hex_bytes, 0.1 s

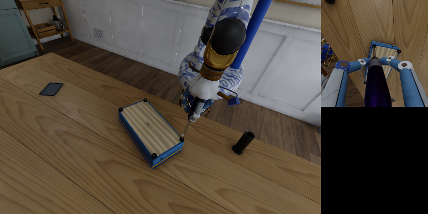R 143 357 365, -8 100 -1, -94 -8 -32, 24, tips 0 -21 145, 20 11 145, -15 9 143. Base. Camera 577, 6 68 73, 100 -9 0

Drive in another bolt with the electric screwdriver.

8097E182B7CD7FB800EF6800800800800800800800800800800800800
